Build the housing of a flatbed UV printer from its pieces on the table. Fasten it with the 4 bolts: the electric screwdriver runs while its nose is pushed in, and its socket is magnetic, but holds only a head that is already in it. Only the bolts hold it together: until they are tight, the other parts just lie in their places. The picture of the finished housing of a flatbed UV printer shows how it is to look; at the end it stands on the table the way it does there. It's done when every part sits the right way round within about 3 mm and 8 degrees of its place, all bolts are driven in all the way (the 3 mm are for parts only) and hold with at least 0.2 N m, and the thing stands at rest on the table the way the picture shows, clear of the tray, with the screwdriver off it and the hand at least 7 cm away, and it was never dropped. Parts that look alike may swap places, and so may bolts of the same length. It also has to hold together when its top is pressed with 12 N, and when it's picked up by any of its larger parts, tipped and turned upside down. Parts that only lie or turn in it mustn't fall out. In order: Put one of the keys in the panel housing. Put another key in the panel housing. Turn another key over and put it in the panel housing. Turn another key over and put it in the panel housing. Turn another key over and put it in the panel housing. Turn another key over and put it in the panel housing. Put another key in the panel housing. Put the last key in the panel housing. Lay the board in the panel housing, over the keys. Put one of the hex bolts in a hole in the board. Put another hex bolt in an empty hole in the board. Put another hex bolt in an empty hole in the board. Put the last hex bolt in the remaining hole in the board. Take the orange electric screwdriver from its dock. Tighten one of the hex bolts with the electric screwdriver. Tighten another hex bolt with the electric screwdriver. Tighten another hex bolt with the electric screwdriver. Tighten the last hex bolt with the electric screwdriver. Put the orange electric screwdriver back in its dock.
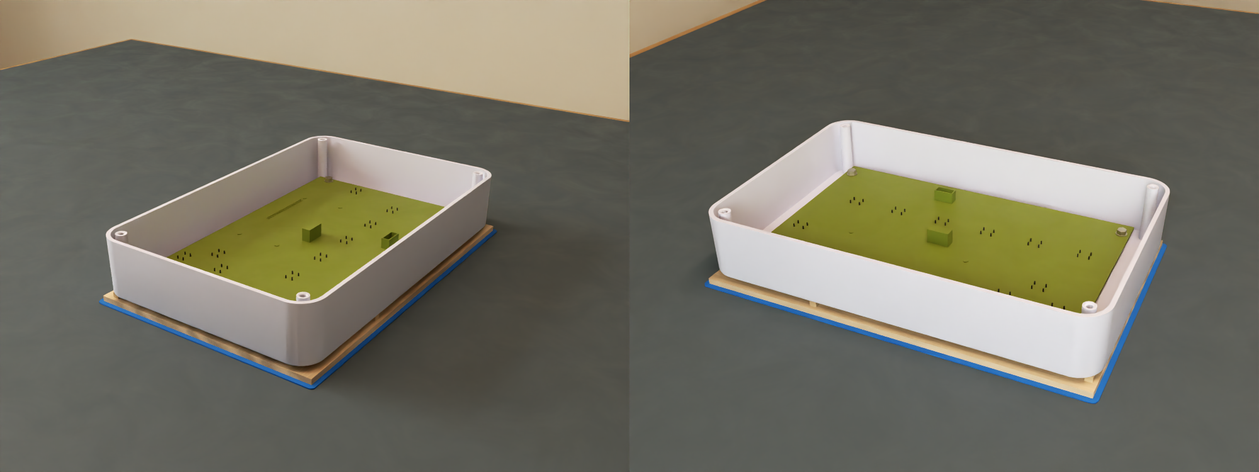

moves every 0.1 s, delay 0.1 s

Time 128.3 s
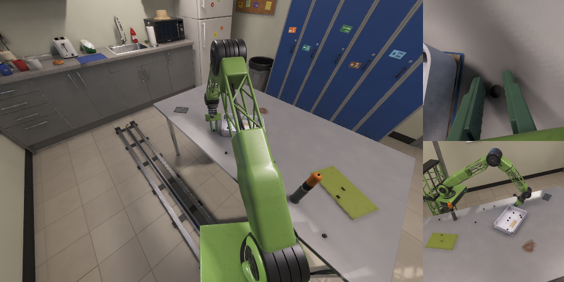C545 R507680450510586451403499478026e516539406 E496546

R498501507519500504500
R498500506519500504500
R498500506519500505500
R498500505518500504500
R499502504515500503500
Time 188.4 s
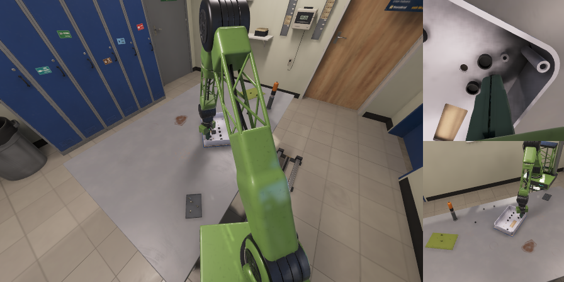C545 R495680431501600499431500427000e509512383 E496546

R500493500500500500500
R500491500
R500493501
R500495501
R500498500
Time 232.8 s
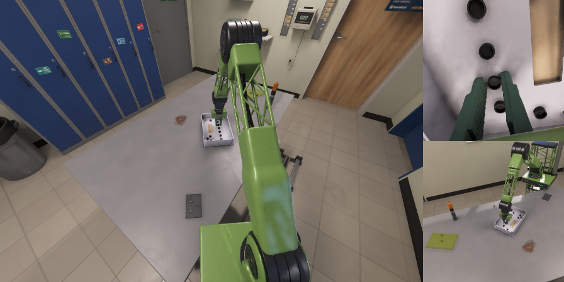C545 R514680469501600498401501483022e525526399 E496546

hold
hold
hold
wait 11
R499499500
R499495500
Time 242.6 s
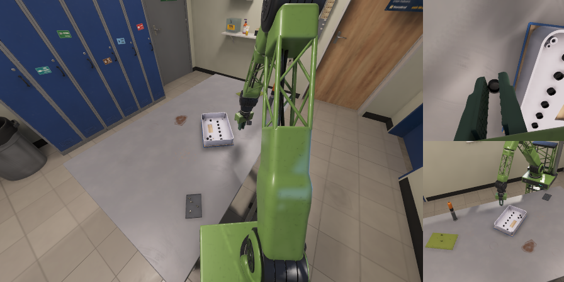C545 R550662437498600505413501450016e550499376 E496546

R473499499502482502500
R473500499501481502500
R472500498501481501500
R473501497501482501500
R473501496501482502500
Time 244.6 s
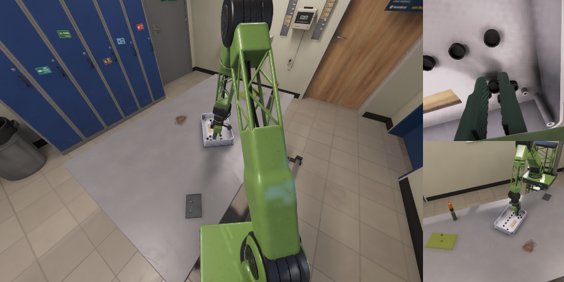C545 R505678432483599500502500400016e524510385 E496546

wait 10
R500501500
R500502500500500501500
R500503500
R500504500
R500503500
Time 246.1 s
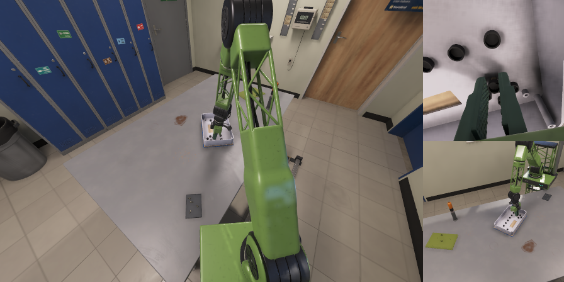C545 R505679433482598500502500400016e525511386 E496546

R501502500
R502501500500500499500
R502502500500500498500
R502502500500500494500
R502502500500500491500
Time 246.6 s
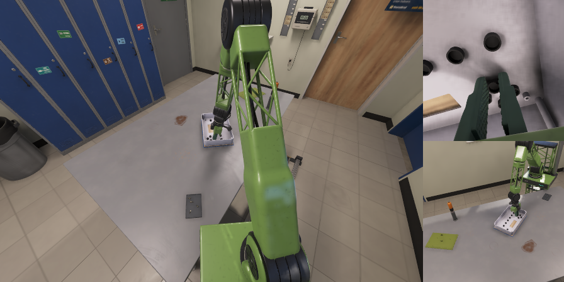C545 R505680433483599500502500400016e524512387 E496546

R501502500500500489500
R500502500500500490500
R500502500500500492500
R500501500501500494500
hold
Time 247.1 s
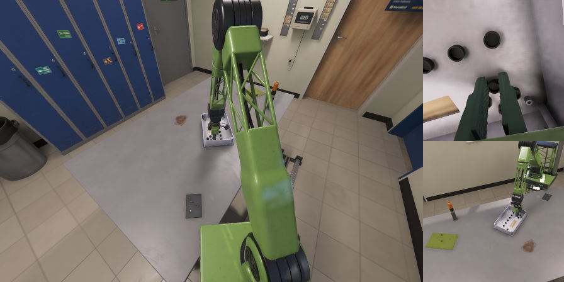C545 R506680433500600500502500400015e517512386 E496546

R500501500500500499500
hold
hold
hold
hold
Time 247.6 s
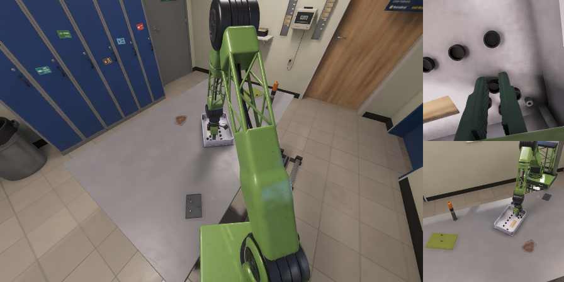C545 R506680433503600500502500400015e516512386 E496546

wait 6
R500501500500500500514
R500501500500500500506
hold
hold
hold
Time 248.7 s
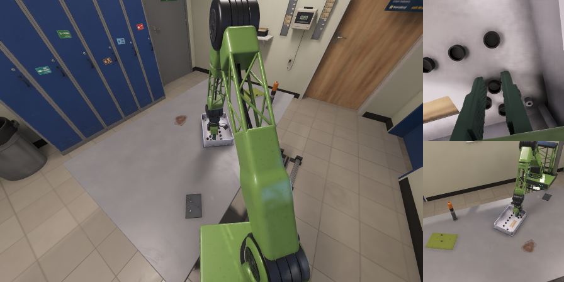C545 R506680432503600500502500400021e516512385 E496546

hold
hold
hold
hold
hold
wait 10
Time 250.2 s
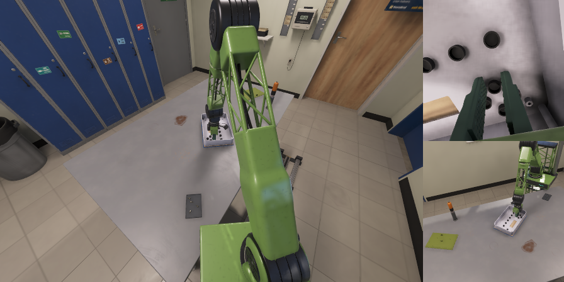C545 R506680432503600500502500400021e516512386 E496546

hold
hold
hold
hold
hold
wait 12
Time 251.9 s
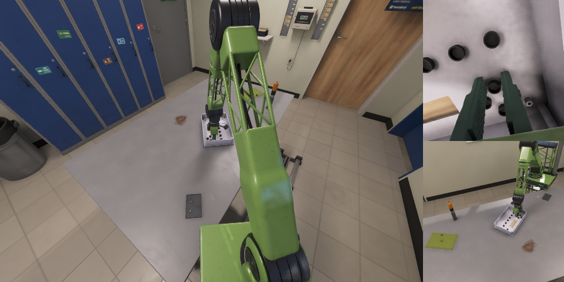C545 R506680432503600500502500400021e516512386 E496546

hold
hold
hold
hold
hold
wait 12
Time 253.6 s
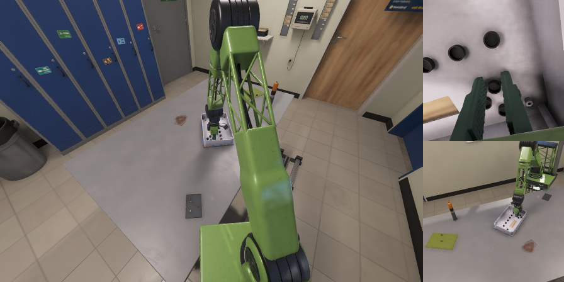C545 R506680432503600500502500400021e516512386 E496546

hold
hold
hold
hold
hold
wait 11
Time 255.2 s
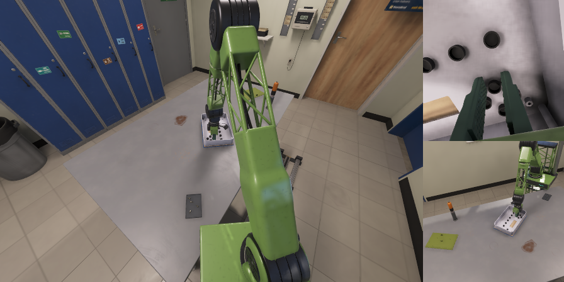C545 R506680432503600500502500400021e516512386 E496546

hold
hold
hold
hold
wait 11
R499498501
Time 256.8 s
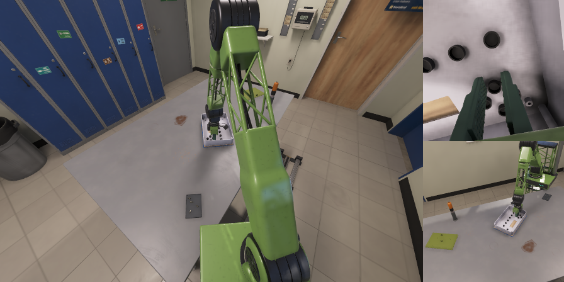C545 R506680432503600500502500400021e516512386 E496546

R499493500
R500480500
R500463501
R500457501
R500466500
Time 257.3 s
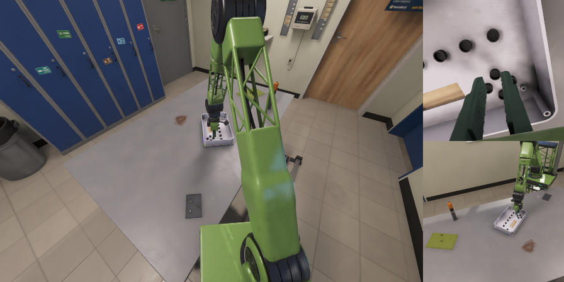C545 R506669433503600501502501400022e517506380 E496546

R500480500
R500492500
hold
hold
hold
hold
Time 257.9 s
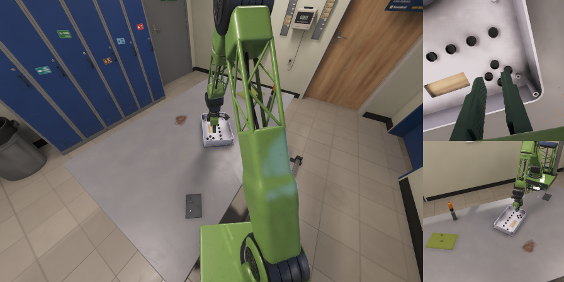C545 R506662433503600500502500400022e519500374 E496546

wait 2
B501499500
B506495498
B514489496
B524481493
B532474491
B540469489
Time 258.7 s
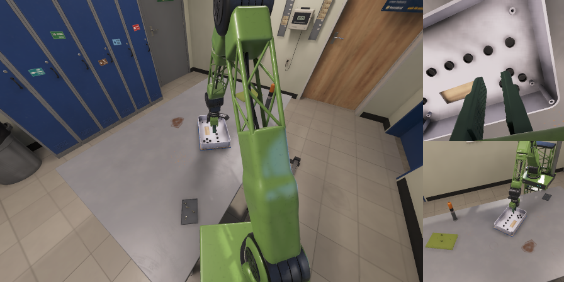C545 R506662433503600501502500400022e517500372 E496546

B546466487
B550462486
B552460486
B554461485
B554462485
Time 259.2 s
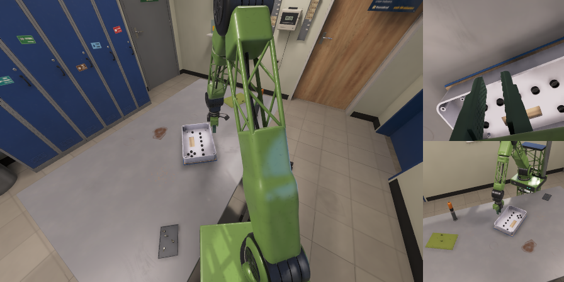C545 R506662433503600500502500400022e516500370 E496546

B552464486
B548468487
B542472489
B534477491
B526483493
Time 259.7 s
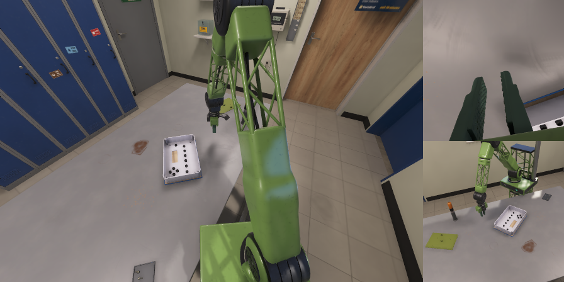C545 R506662433503600500502500400022e517500372 E496546

B517490495
B508496498
hold
hold
hold
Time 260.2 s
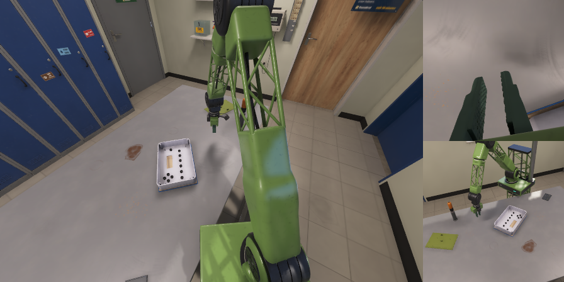C545 R506662433503600500502500400022e519500374 E496546

hold
hold
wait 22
R500500502500501500500
R500501505500503500503
R501501511500508500503
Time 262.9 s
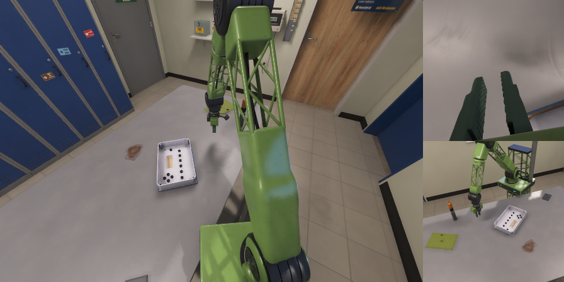C545 R506662433503600500501500400022e519500374 E496546

R501501517500512500496
R501501522500515500500
R500503525500518500500
R501503526500519500500
R501502525500519500500
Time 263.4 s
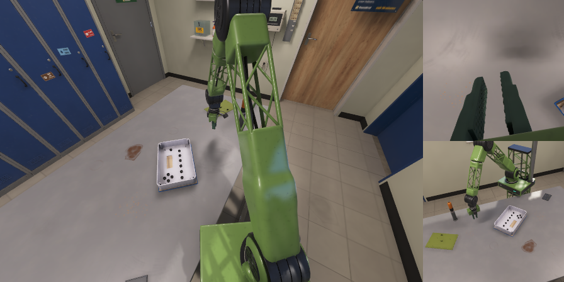C545 R506663444503600499475500403021e519504378 E496546

R502501525501518500500
R502501526501518501500
R503501526501519501500
R504501526500519500500
R503502526500518500500
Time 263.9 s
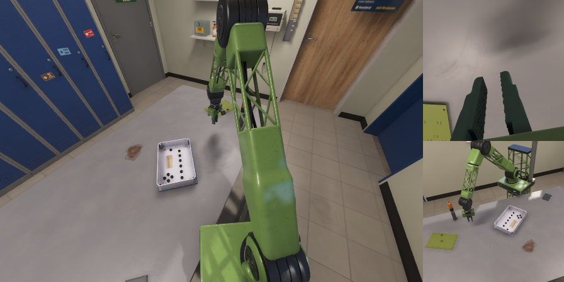C545 R507663457502600499443500418021e521510385 E496546

R503501526500518500500
R503501526501519500500
R503502527501519500500
R503502527501518500500
R503501526500518500500
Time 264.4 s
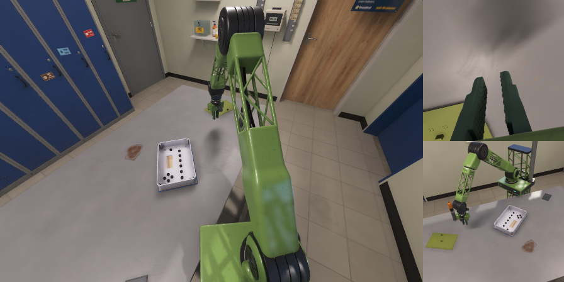C545 R509664471502600498419500442021e522517392 E496546

R503502526500518500500
R503502527501519500500
R504502527501519500500
R505502527501518500500
R506502526500518501500
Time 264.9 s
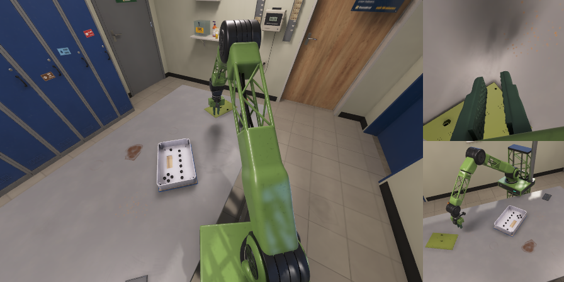C545 R510665485501600498404500473021e524526399 E496546

R505502525500519501500
R505502525501519500500
R506502524501518500500
R506503525501518500500
R506502526500519500500
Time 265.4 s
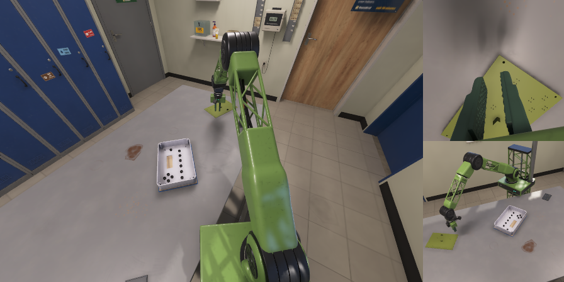C545 R513666498500600498400500506021e526534405 E496546

R505502526500519500500
R506502526501518500500
R506503526501518500500
R506503526501519500500
R506507526500519500500
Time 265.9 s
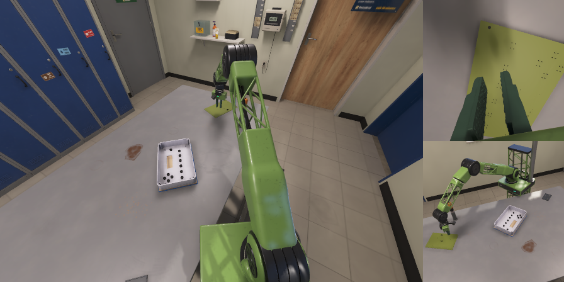C545 R516667512499600498408500540021e528545412 E496546

R506509527501518500500
R507509527501518500500
R508505526501518500500
R508503524501517500500
R506503521500515500500
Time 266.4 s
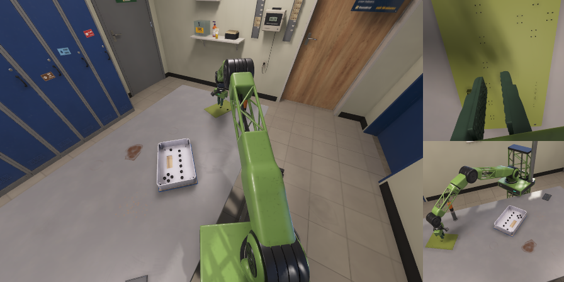C545 R519670526499600499427500568021e530560420 E496546

R504501515500511500500
R502501509501506500500
R501499504501502500500
hold
hold
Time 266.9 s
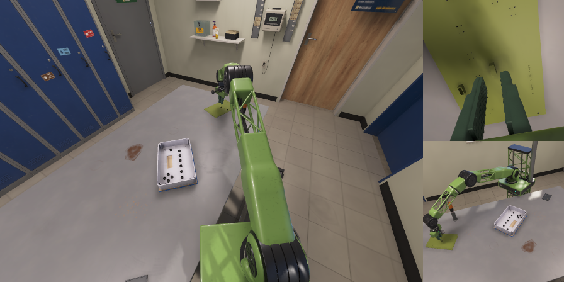C545 R521670532499600499437500578021e532569424 E496546

hold
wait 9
R500500500500500500495
R500502500
R500504500
R500509500
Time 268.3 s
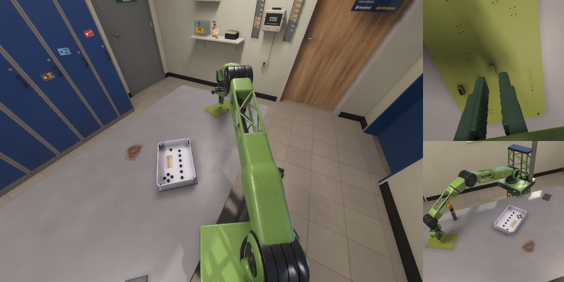C545 R521671532499600499437500578015e532569424 E496546

R500515500
R500517500
R500514500
R500509500
R500508500
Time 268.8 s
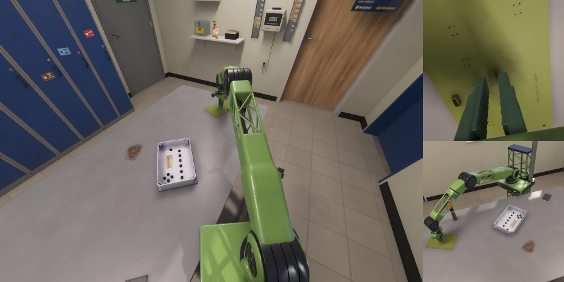C545 R521678532499600499437500578016e531572425 E496546

R500507500
R500506500
R500505500
R500504500
hold
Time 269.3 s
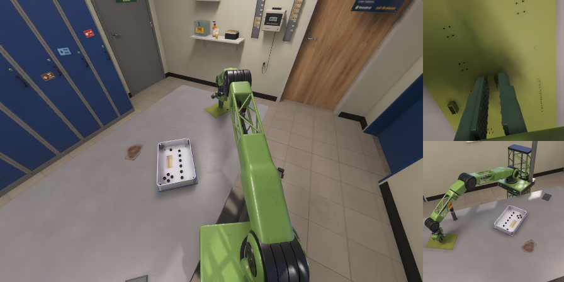C545 R521681532499600499437500578016e531574426 E496546

R500500500499500500485
hold
hold
hold
hold
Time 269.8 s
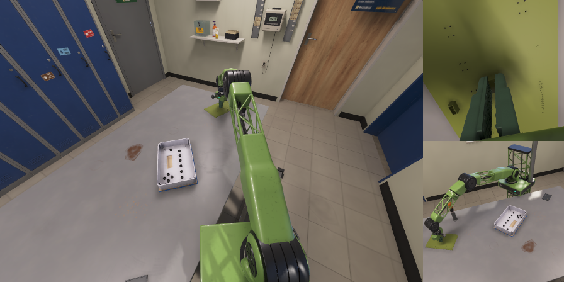C545 R521681532499600499437500578007e531575426 E496546

hold
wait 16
R500497500
R501493500
R501482500
R500471500
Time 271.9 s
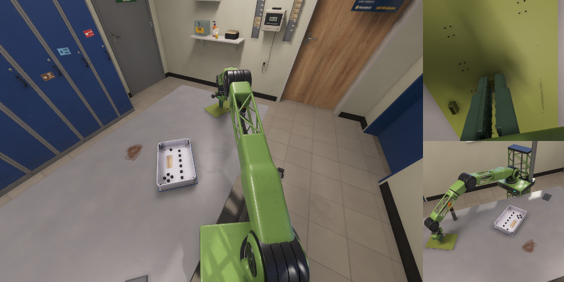C545 R521679532499600499437500578007e531574426 E496546

R500461500
R500458500
R500467499
R500480500
R500492500
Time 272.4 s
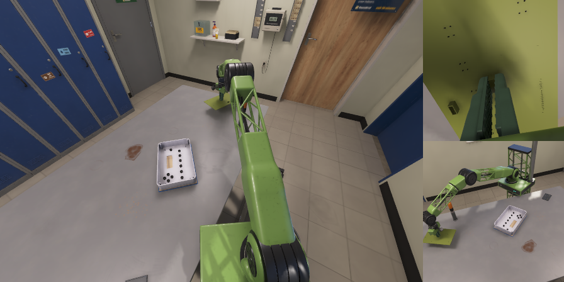C545 R521661532499600499437500578007e532565422 E496546

hold
R500499500
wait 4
B497501501
B490506502
B480513504
